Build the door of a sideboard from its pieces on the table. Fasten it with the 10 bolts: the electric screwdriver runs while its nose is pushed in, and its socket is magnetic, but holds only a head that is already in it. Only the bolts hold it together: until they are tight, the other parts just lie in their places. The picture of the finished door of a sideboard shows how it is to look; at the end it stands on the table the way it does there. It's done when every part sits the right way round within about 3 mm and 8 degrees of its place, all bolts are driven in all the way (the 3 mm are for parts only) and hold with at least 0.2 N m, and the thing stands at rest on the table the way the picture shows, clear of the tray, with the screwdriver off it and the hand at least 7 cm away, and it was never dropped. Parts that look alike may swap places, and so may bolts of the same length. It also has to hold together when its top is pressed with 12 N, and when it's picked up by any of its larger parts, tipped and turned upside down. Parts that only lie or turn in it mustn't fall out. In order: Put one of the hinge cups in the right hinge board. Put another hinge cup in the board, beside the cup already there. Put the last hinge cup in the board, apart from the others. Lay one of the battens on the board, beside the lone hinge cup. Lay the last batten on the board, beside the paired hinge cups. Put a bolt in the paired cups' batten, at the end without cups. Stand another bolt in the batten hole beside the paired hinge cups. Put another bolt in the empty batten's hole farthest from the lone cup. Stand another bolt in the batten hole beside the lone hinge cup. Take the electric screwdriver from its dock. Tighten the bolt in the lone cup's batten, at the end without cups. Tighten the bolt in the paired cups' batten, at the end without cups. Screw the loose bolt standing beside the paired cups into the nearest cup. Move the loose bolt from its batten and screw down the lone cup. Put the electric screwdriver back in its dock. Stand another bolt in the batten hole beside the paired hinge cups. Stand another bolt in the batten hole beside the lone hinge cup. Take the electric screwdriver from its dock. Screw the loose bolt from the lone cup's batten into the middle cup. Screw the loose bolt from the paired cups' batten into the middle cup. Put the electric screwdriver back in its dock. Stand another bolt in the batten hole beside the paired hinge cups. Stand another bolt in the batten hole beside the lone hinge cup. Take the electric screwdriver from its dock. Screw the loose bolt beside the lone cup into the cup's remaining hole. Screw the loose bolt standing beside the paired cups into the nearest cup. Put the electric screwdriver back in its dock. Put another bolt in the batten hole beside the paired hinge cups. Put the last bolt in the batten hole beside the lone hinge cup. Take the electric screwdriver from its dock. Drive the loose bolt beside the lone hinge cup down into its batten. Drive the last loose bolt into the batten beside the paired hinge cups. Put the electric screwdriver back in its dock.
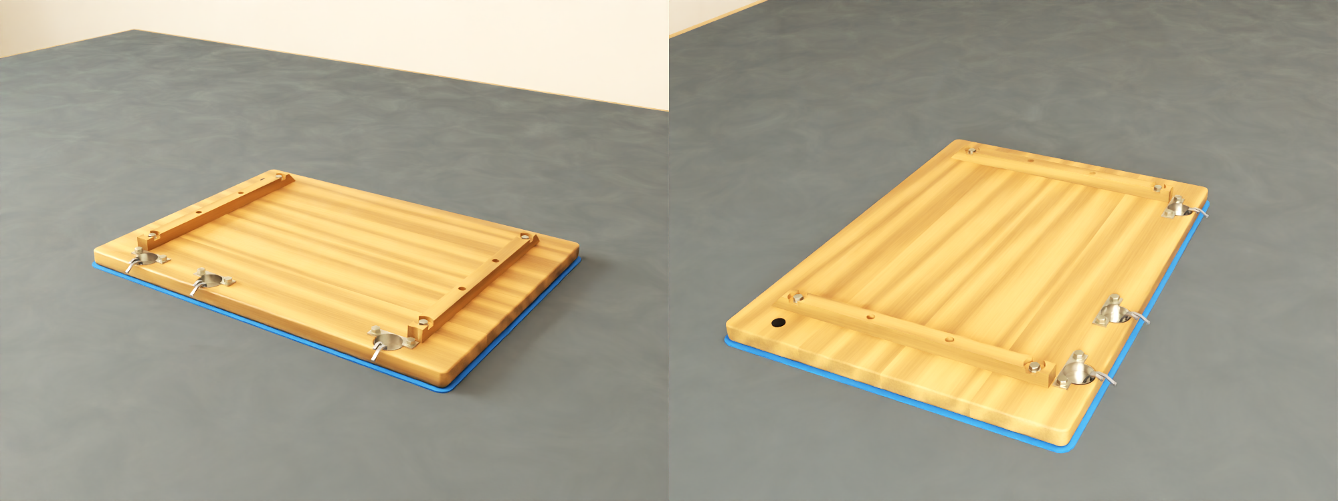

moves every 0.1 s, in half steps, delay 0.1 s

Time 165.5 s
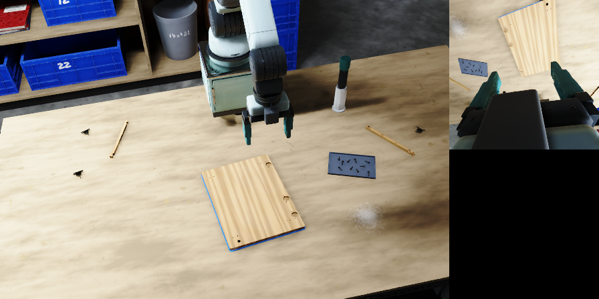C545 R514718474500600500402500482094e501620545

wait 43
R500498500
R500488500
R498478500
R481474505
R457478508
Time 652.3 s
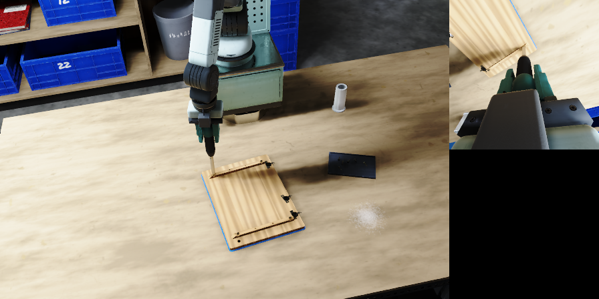C545 R473748506500600499400500508036e489619545

R500506500
R500504500
R500502500
hold
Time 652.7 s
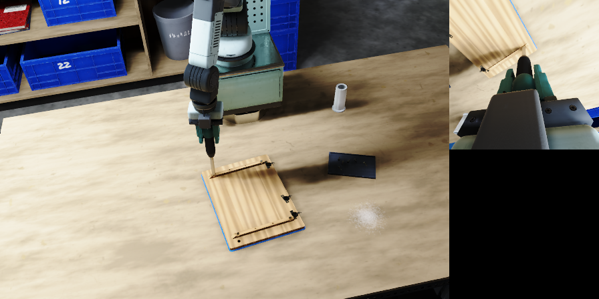C545 R473749506500600499400500508036e489620544

R500502500500488500500
R500502500500474500500
R500500500500464500500
R500500500500460500500
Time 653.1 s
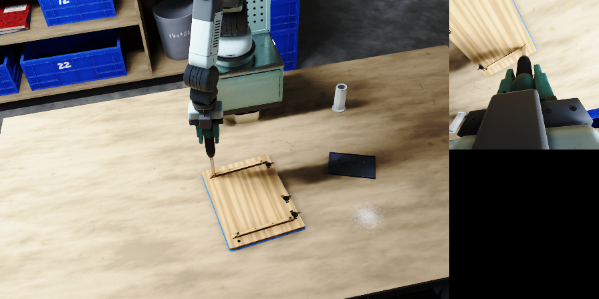C545 R473749506500600499400500500036e488620544

R500498500500460500500
R498498500500460500500
R498500500500460500500
R500502500500462500500
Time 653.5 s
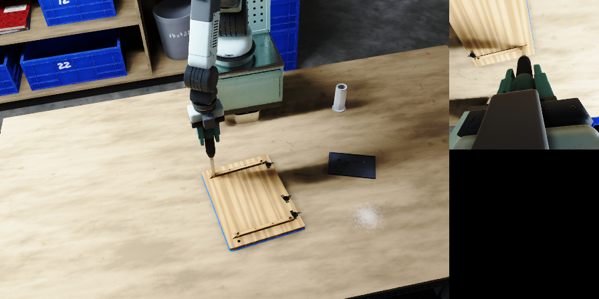C545 R473750507501600499404500471036e485620545

R500502500500462502500
R500502500500460500500
R498502500500462500500
R498502500500460500500
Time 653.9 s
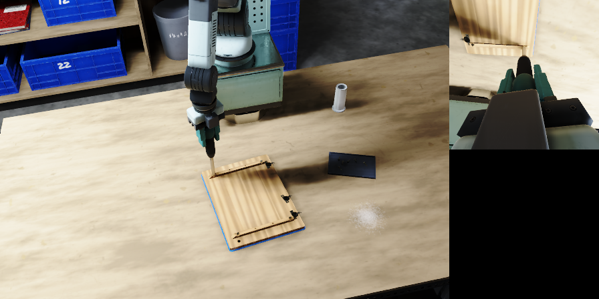C545 R473750506501600500417500445036e483620545

R500502500500460502500
R500500500500462502500
R498500500500462500500
R498502500500462500500
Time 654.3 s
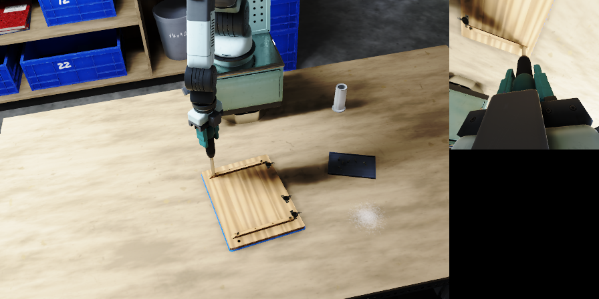C545 R473750506501600500436500423036e480620546

R500502500500472500500
R500500500
hold
hold
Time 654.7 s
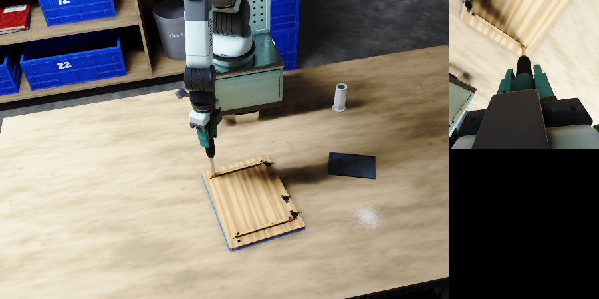C545 R473750506501600500452500412036e478620546

R500500500500500502500
hold
hold
Re484502502
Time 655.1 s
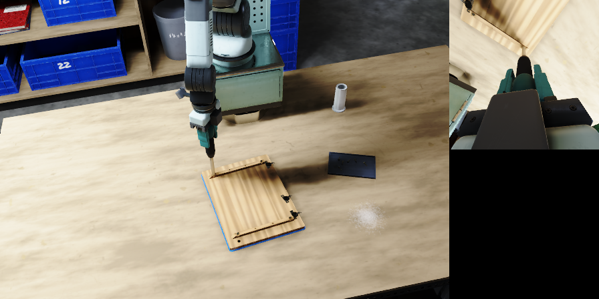C545 R473750506501600500452500412036e478620546

hold
hold
hold
hold
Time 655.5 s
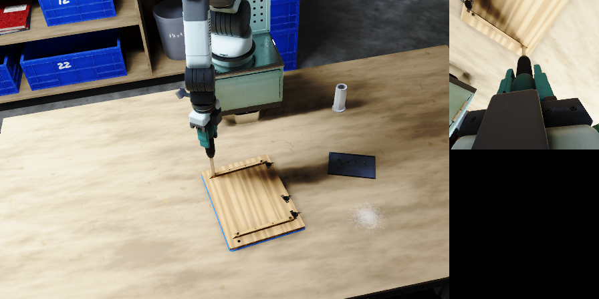C545 R473750506501600500452500412036e476620546

hold
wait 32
R500504500
R500506500
hold
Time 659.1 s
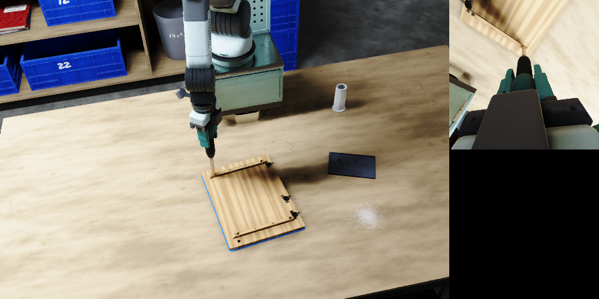C545 R473750506501600500452500412036e476620546

R498506500
hold
R498506500
R500506500
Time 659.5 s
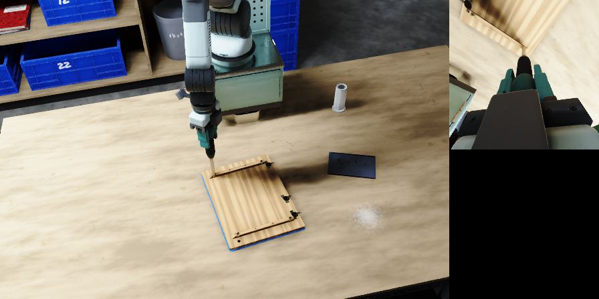C545 R473750506501600500452501412036e476620546

hold
R500506500
hold
R498506500
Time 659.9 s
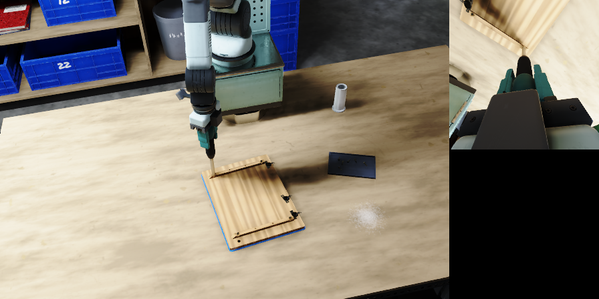C545 R473751506501600500452500412036e476620546

R498508500
hold
hold
hold
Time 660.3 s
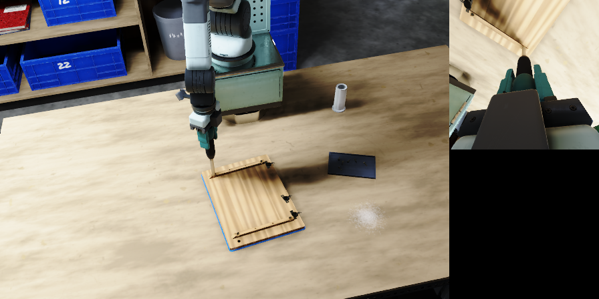C545 R473751506501600500452501412036e476621545

hold
hold
R500508502
hold
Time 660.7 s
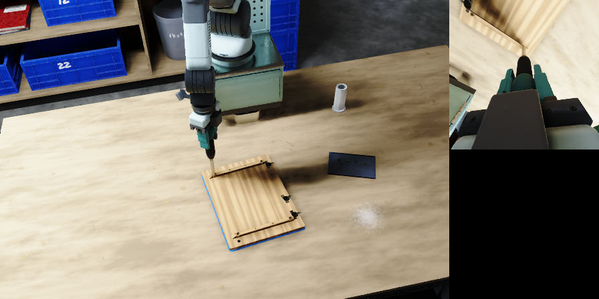C545 R473751506501600500452501412036e476621545

hold
R498506500
hold
R500508500
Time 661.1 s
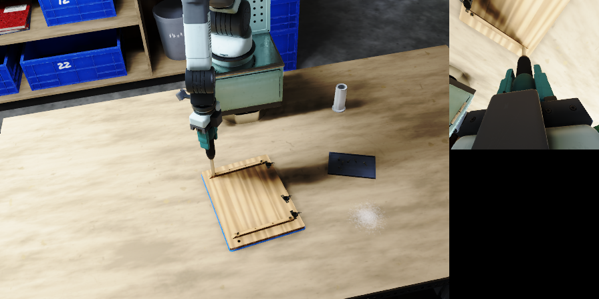C545 R473751506501600500452500412036e476621545

hold
hold
hold
hold
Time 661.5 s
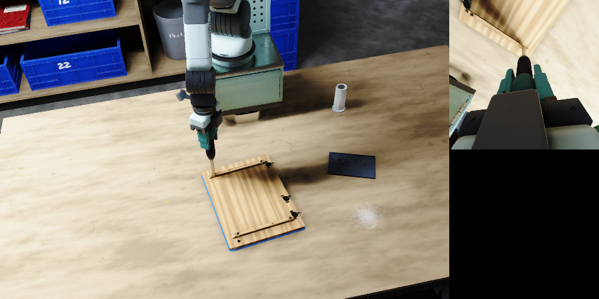C545 R473752506501600500452501412036e476621545

hold
hold
R498508500
hold
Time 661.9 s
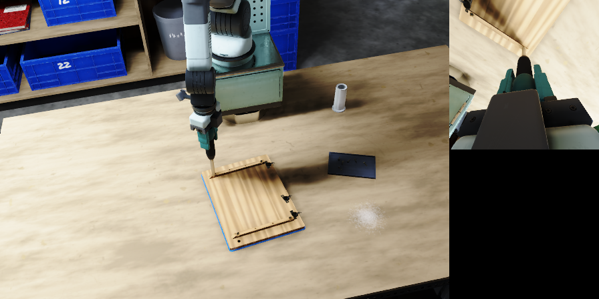C545 R473752506501600500452500412036e476621545

hold
hold
hold
hold
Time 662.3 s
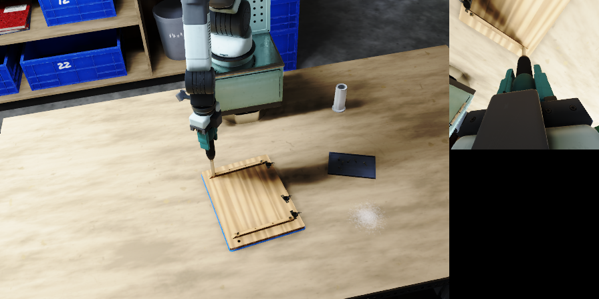C545 R473752506501600500452501412036e476621545

R500508502
hold
hold
hold
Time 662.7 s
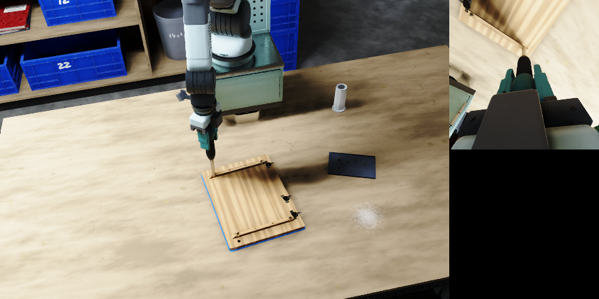C545 R473752506501600500452500412036e476621545

hold
hold
hold
hold
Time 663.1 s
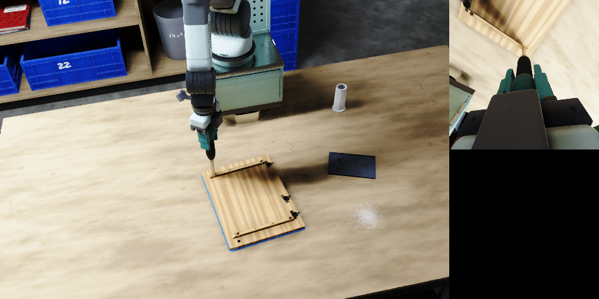C545 R473752506501600500452500412036e476621545

hold
Re479506497
hold
hold
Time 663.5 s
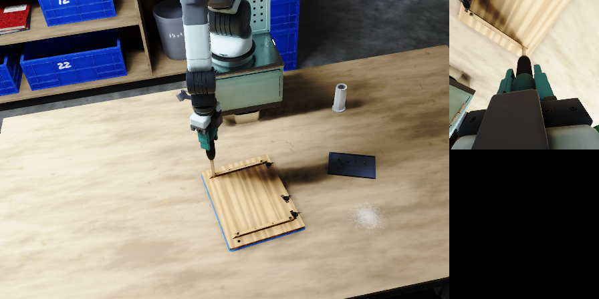C545 R473752506501600500452500412036e474621545

hold
hold
hold
hold
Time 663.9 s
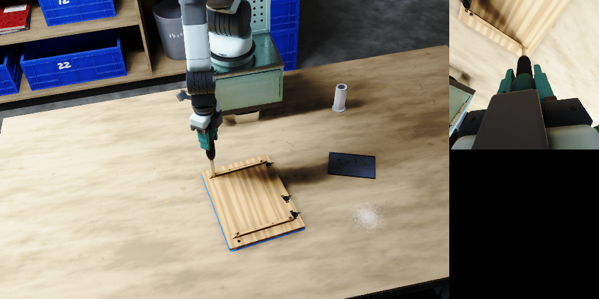C545 R473752506501600500452500412036e473621545

hold
hold
hold
hold
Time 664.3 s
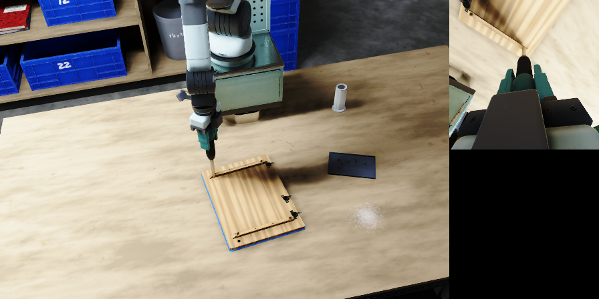C545 R473752506501600500452500412036e473621545

hold
hold
hold
hold
hold
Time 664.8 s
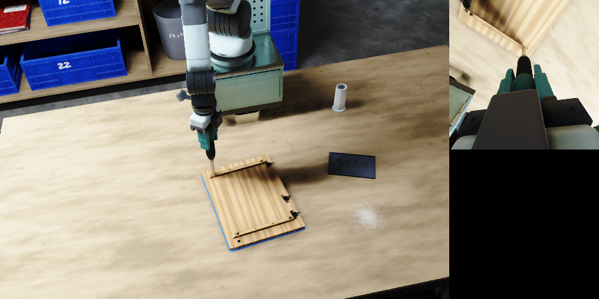C545 R473752506501600500452500412036e473621545

hold
hold
R498506500
R498502500500500500500
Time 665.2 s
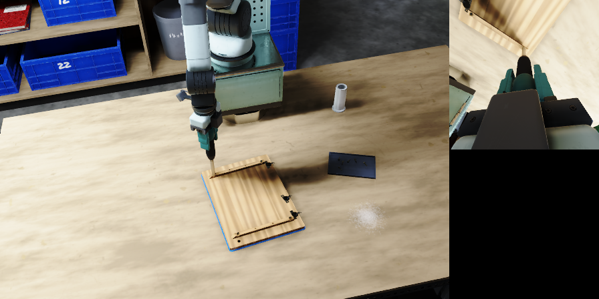C545 R473752506501600500452500412036e473621545

R500496500
R502492500
R502490500
R502488500
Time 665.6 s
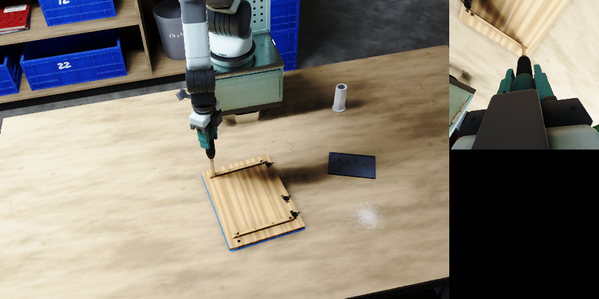C545 R473751506501600500452500412036e473621546

R501482498
R501480494
R503476487500504500500
R509474469500518500500
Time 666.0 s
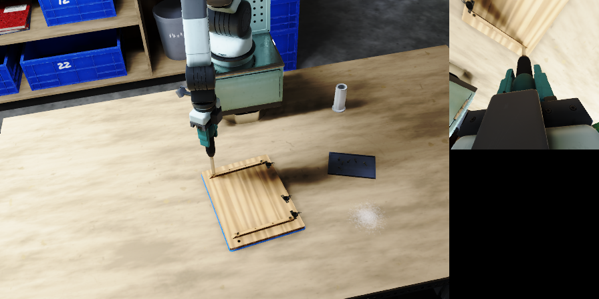C545 R473748506501600500452500412036e474620548

R515476449500532500500
R522480427500546500500
R530486411500556500500
R532490402500560500500
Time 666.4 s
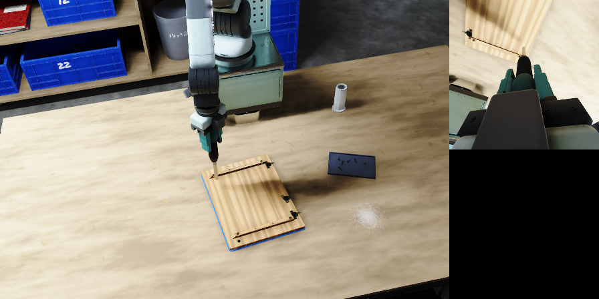C545 R477743494501600500431501428036e477620546

R532494400500560500500
R534498402500560500500
R535502405498560500500
R534506410498556500500
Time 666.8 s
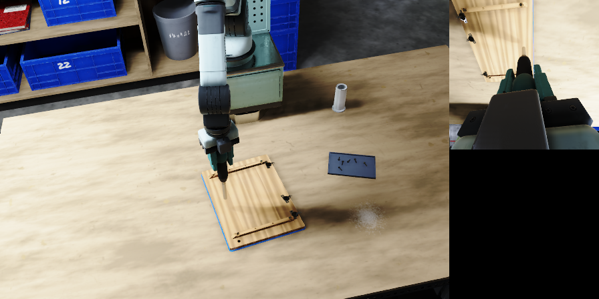C545 R484743473500600501406501465036e484628534

R529508413500550500500
R525510422500544500500
R520512436498536500500
R514516454498524500500
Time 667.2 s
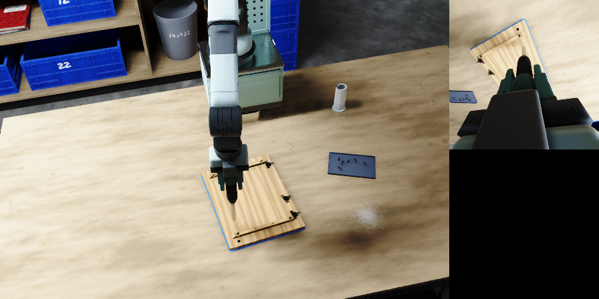C545 R490745455500600500400500500036e491638523

R508516465498512500500
R503512479500504500500
R502508491
hold
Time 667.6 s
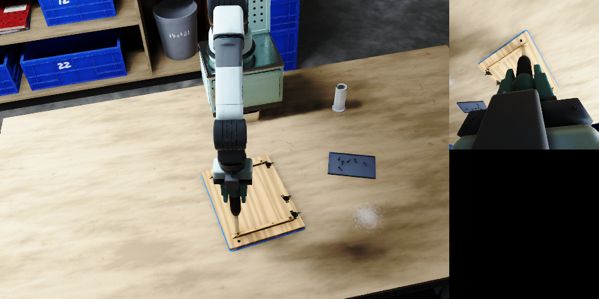C545 R491748449500600500400500508036e493645517

hold
R500498500
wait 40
R500500498
hold
R500502498
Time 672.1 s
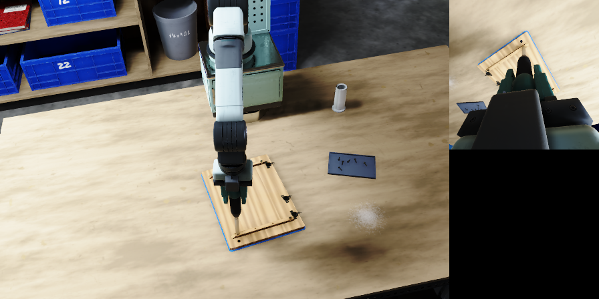C545 R491749449500600500400500508036e493646517

R500504500
R500504500
R500502502
hold
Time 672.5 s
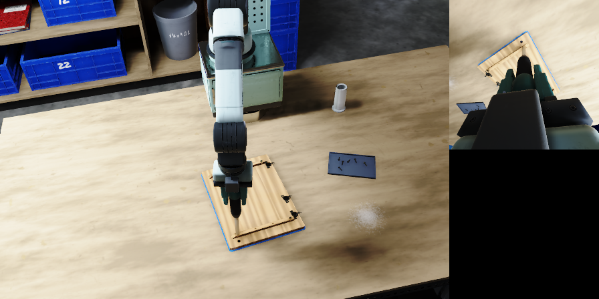C545 R491749448500600500400500508036e493646517

hold
R500502500500488500500
R500500500500472500500
R500500500500462500500
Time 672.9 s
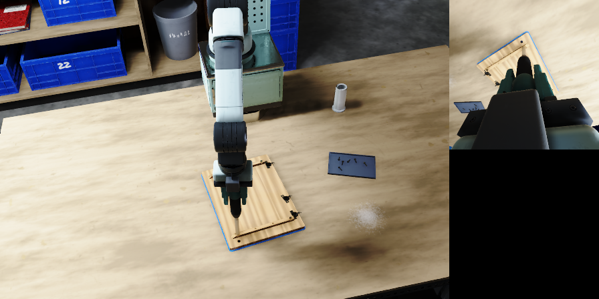C545 R491749449500600500400500498036e492646517

R500500500500460500500
R498500500500462500500
R500498500500462500500
R500498498500460500500
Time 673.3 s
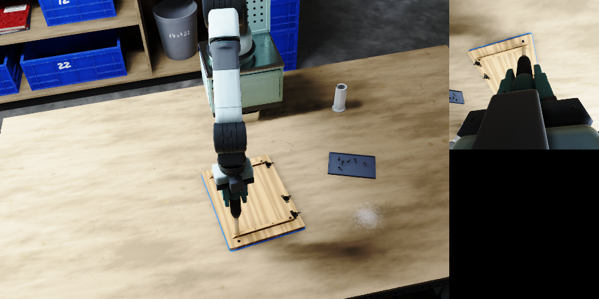C545 R491750449500600500404500474036e490646517

R500498498500462500500
R498500500500462500500
R500502500500462500500
R500502500500460498500
